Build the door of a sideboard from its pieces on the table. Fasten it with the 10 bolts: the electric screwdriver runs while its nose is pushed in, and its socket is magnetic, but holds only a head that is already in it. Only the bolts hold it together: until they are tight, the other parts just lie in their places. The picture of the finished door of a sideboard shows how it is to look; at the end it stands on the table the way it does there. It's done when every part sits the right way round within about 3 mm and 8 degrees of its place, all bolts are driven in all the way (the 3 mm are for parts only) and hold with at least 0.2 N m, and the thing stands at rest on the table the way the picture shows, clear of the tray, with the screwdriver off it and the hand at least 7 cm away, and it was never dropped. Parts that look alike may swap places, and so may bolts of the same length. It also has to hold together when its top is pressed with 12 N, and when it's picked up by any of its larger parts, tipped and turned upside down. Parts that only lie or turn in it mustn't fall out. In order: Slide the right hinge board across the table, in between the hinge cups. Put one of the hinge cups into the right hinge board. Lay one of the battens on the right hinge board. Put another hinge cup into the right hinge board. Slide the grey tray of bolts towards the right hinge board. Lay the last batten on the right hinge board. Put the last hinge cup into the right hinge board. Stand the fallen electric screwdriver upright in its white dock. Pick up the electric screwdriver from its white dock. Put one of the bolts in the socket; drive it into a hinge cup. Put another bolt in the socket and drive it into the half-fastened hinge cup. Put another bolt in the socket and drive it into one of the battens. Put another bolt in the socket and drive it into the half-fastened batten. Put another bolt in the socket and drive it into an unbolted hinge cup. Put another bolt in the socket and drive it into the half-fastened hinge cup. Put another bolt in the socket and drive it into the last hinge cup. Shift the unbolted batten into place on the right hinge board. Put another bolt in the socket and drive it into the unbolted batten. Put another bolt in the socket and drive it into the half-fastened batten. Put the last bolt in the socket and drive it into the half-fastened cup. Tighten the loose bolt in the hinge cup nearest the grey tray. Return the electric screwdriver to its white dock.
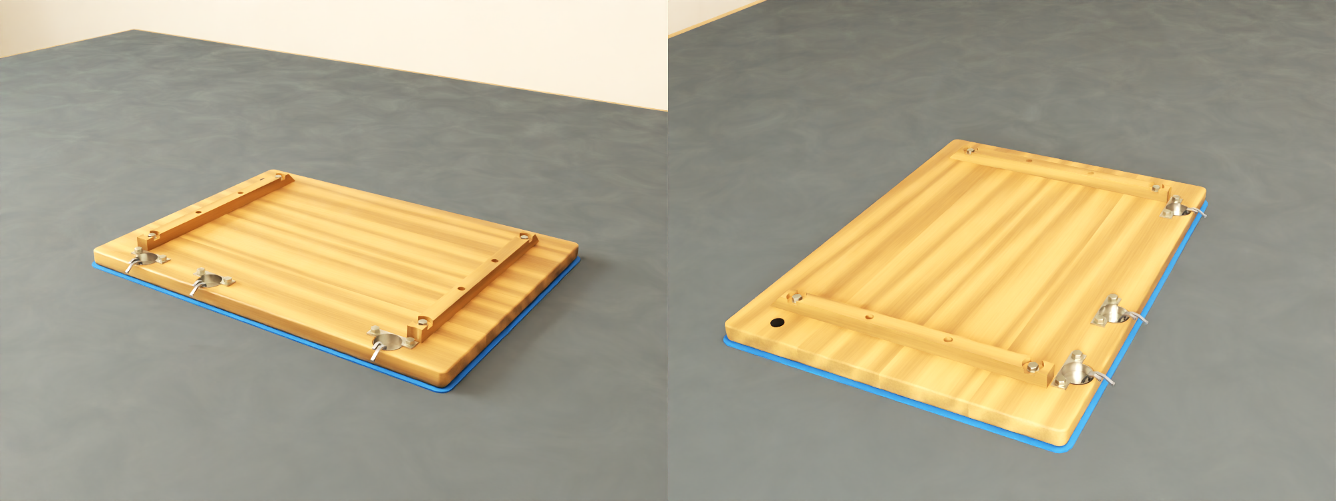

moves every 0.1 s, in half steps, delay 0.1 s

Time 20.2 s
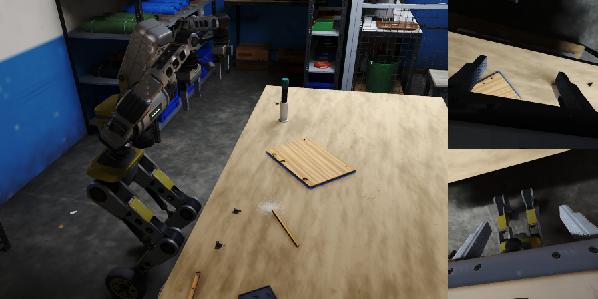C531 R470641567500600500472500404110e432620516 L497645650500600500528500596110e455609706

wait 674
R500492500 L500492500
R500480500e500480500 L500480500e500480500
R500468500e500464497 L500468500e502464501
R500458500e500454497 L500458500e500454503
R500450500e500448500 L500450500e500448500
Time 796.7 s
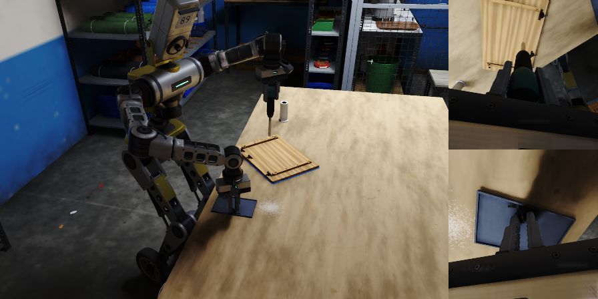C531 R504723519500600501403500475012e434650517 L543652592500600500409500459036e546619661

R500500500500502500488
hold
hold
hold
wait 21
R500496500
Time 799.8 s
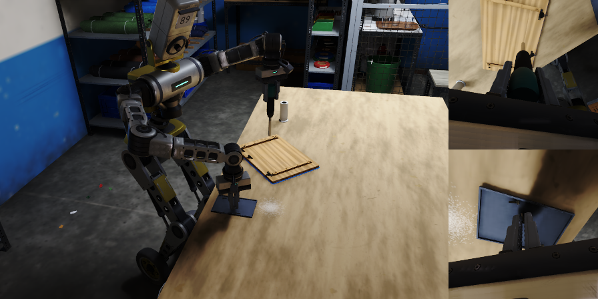C531 R504721520500600501403500476006e434649517 L543652592500600500409500459036e546619661

R502512504
R502510501
R500506500
R500502500498500499514
R500502500498500499508
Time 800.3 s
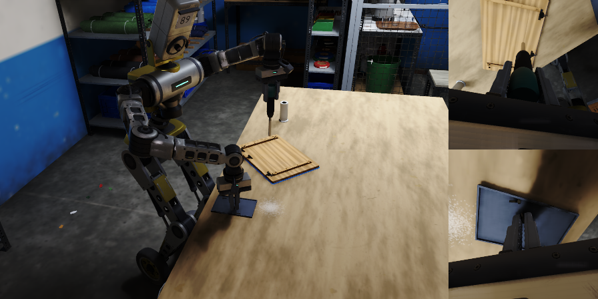C531 R504723521500600501403500476009e435650517 L543652592500600500409500459036e546619661

hold
hold
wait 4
R500498500
R500490500
R500482500500500500508
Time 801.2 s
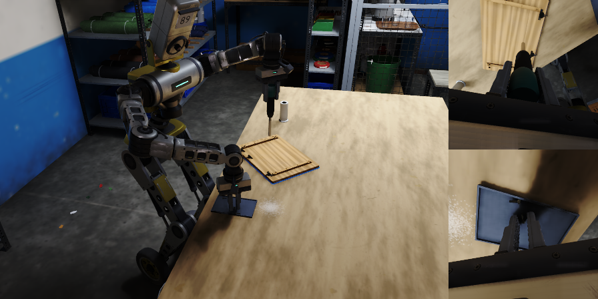C531 R504723521500600500403500476014e434650517 L543652592500600500409500459036e546619661

R500476494
R501476490500500500514
R502482489
R502490489e504490501
hold
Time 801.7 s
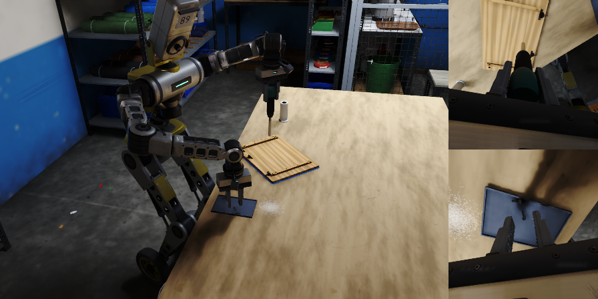C531 R505718519500600500403500476030e434647517 L543652592500600500409500459036e546619661

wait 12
R500500500
hold
hold
R500502500500500500492
R500506500
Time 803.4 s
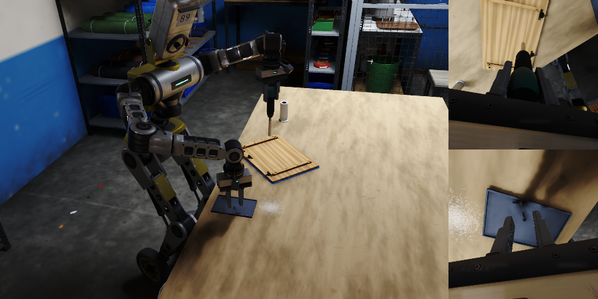C531 R505718518500600500403500476030e434646517 L543652592500600500409500459036e546618661

R500512500500502500480
R500520500500504500500
R500522500
R501520498500502500500
R500514500
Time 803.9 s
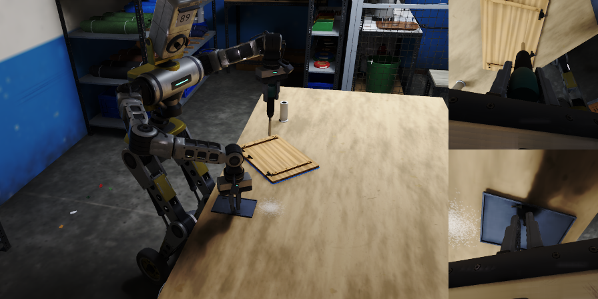C531 R505722518500600500402500478010e435648517 L543652592500600500409500459036e546618661

R500508500
R500504500
hold
R500502500500500500490
hold
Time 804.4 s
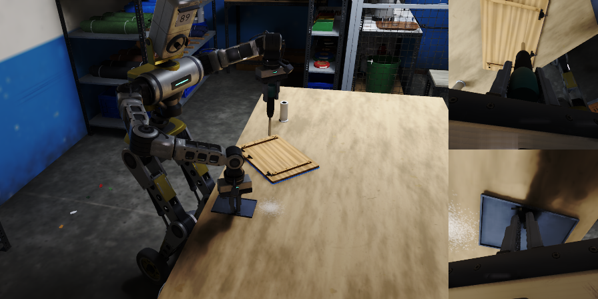C531 R505723518500600500402500479008e435649517 L543652592500600500409500459036e546618661

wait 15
R500500500
R500496500
R500488503501502498500
R502480507505504497500
R507476514510506495500 L498498499
R510472522514510491500 L494500495
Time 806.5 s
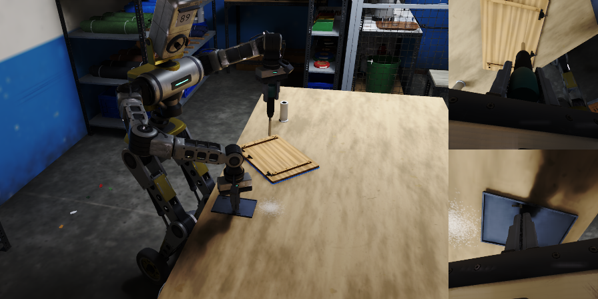C531 R505721519501600502402502480002e434648517 L543652592500600500409500459036e546618661

R513470533520514486500 L489502488
R518468543529518483500 L485504484
R523472552536522481500 L480506477
R526476558541526480500 L477508469
R528480559544526480500 L474510463
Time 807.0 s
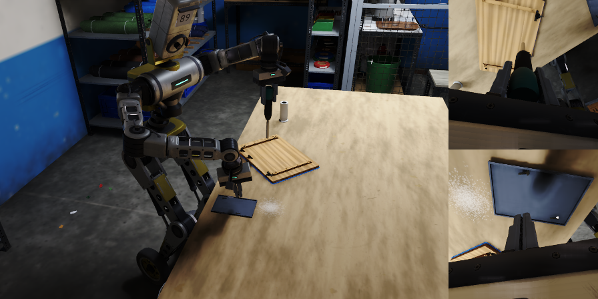C531 R510713529516596523402517497002e429649515 L540653588500600500409500459036e545618657

R527480561546524481500 L469510460
R527480561547524483500 L466510460
R527482561549524484500 L466510460e480496462
R525486559550520485500 L469512462
R524488558550518485500e488540508 L474510466
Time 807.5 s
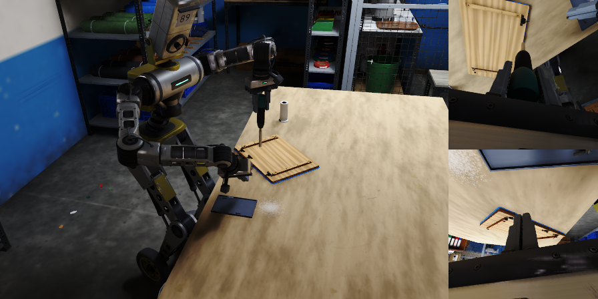C531 R517708546539574554408526530002e424657515 L531656577500600500409500459036e541618647

R525490556552518487500 L478510473
R526492555552516490500 L483510480
R523496552550512491500 L489508485
R522498548546510493500 L494504492
R518500540539508495500 L497502497
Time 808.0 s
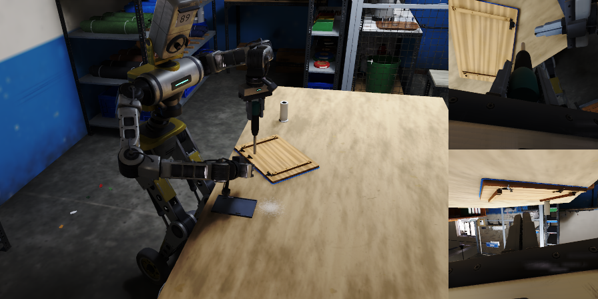C531 R523705561555537575417513554002e422671520 L526660570500600500409500459036e538619640

R513502530531506495500 L498502499
R510504522522504496500
R505504515514502496500
R502504510507500498500
hold
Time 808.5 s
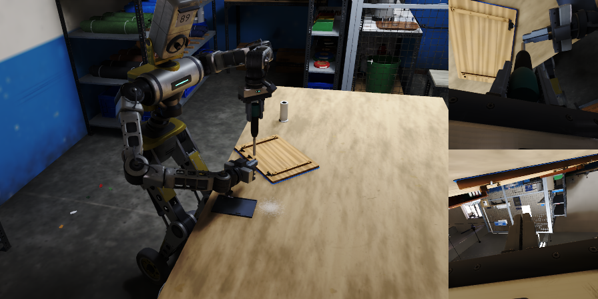C531 R527706569560514579420501560002e423682525 L526660570500600500409500459036e538620639

hold
hold
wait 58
L500500500
L501502498
L501506498
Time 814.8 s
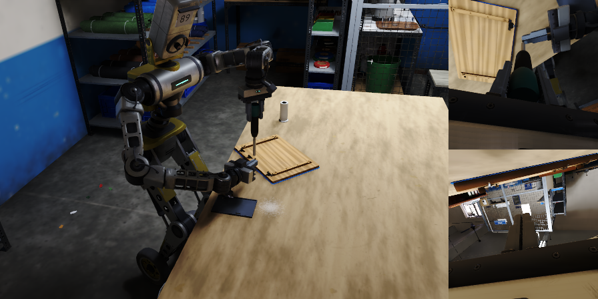C531 R527706569559514579420501560002e424682526 L526661570500600500409500459036e538620639

L503508497
L503508497
L501508496
L501506498
L500502500
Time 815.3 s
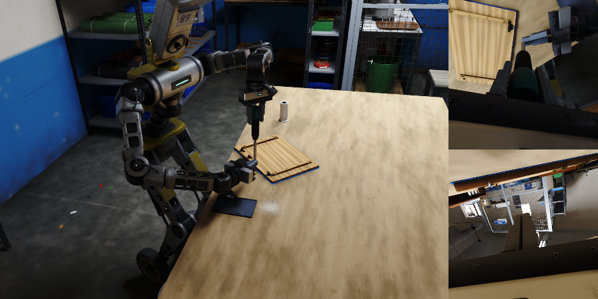C531 R527706569559514579420501560002e424682526 L526663569500600500409500459036e538621639

hold
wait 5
L500500500
L499504502500496500500
L500504503500480500500
L500502503500468500500
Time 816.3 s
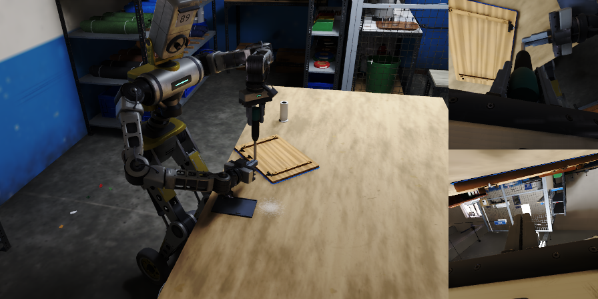C531 R527706569559514579420501560002e424682526 L526664569500600500410500456036e538622639

L500502503500462500500
L499500502502462501500
L498500499502462501500
L498500499502462501500
L498500499500462500500
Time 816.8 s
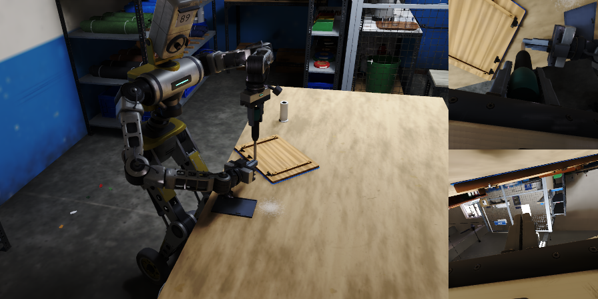C531 R527706569559514579420501560002e424682526 L526664569500600500434500425036e538622639

L500500500500462500500
L501500498500462500500
L503500500502462501500
L503500503500462500500
L502500504500462500500
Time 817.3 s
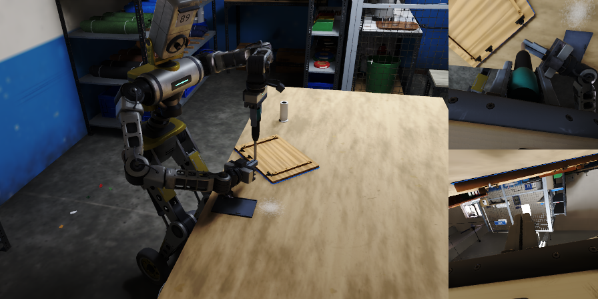C531 R527706569559514579420501560002e424682526 L527664569500600500462500407036e538621639

L499500504500462500500
L497500503501462498500
L496500502501464498500
L497498500502462501500
L498498499502462501500
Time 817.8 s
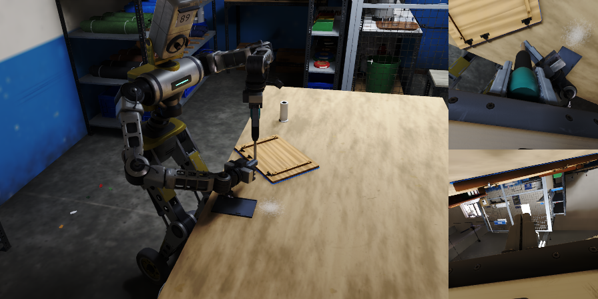C531 R527706569559514580420501560001e424682526 L526664569500600500497500400036e539621640

L498500499502462501500
L500500500500462500500
L502502501500462500500
L502500501502462501500
L500500503502472501500
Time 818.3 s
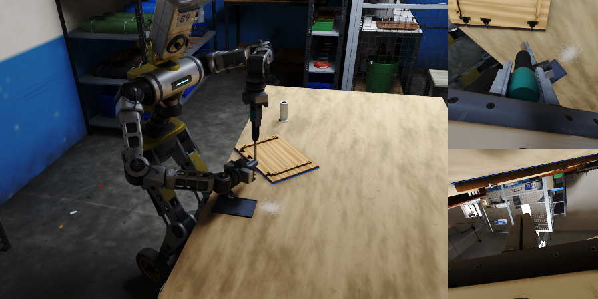C531 R527706569559514579420501560001e424682526 L527665569500600500534500406036e538621640

L499502502500502500500
L499502502500518500500
L500502500500502500500
L500500500500488500500
L500500500502496501500
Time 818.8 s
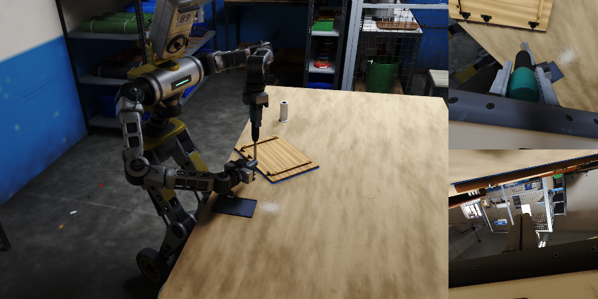C531 R527706569559514579420501560001e424682526 L526665569500600500538500407036e539621640

L500500500502508501500
L499500502500508500500
hold
hold
hold
Le502630462
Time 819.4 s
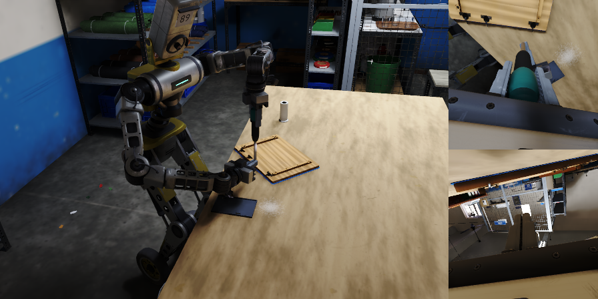C531 R527706569559514579420501560001e424682526 L526665569500600500535499406036e539621640

hold
hold
hold
hold
hold
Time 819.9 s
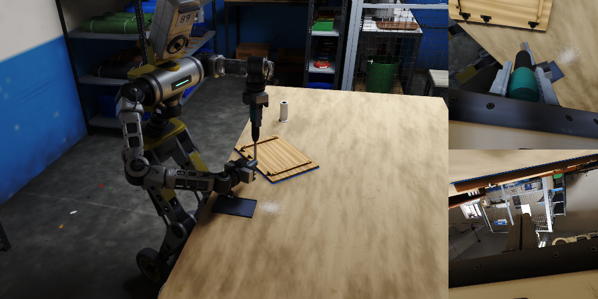C531 R527706569559514579420501560001e424682526 L527665569500600499535499406036e539638635

hold
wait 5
R500500500500500500514
R500500500500500500509
hold
hold
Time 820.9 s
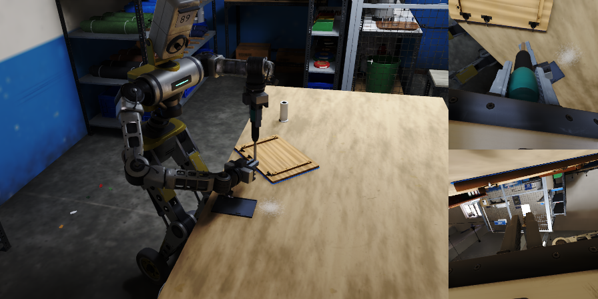C531 R527706569559514579420501560010e424682526 L526665569500600500535500406036e539638635

L500498500
hold
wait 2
L500496500e502488504
L500492500
L500488500e502480504
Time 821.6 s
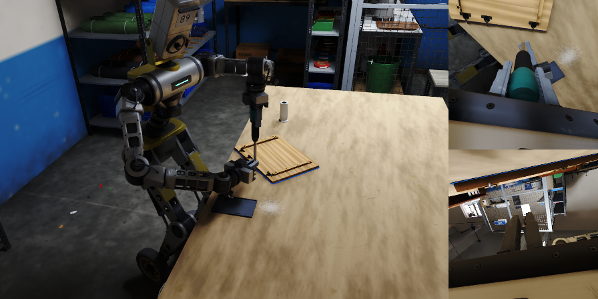C531 R527706569559514579420501560010e424682526 L527665569500600500535500406036e539637635

R498500499502500501500 L502484501
R498498499500500503500 L503480505e502476507
R497500497502502510500 L508482509
R494498492503504518500 L514484512e507478517
R489498488503506530500 L523492513e508478521
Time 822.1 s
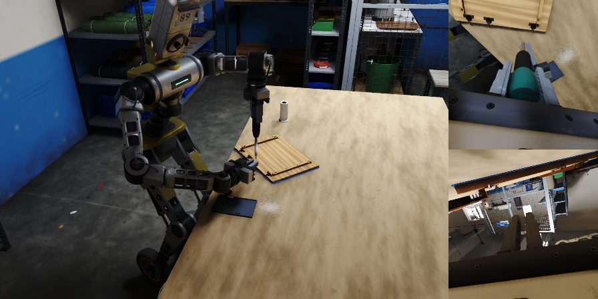C531 R526706568559517579421494561010e423680525 L528661571500600500535500407036e540631638

R486498485504508538500 L535502509e508480521
R483498483506512545500 L547516498502502501500e504482514
R480498480506514551504 L550526488
R479500476505516555500 L548534481500502500500e497506495
R479500476503520554500 L543540479
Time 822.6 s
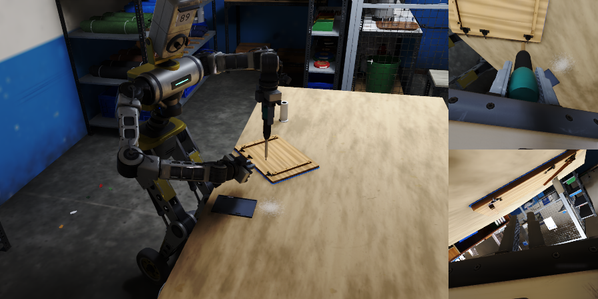C531 R522706564556537574436463567014e421669519 L539665571499600501534501406036e541628641

R480500477505524552500 L531536482500502500500
R480500477505526552500 L521532489
R479502476503526551500 L511526494
R477504477502528549505 L504520498
R477504477500532548500 L500510500
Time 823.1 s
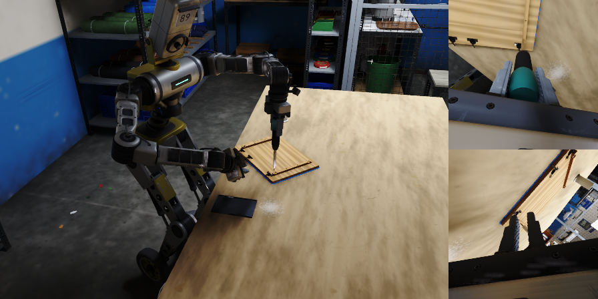C531 R515706557547563562483438577019e421650514 L546675567499600501533501406036e540633638

R479502476499534547500e510440498 L499502502
R479502476499536544500
R477506477497538543500
R476508476497540543500
R477504475494540540505
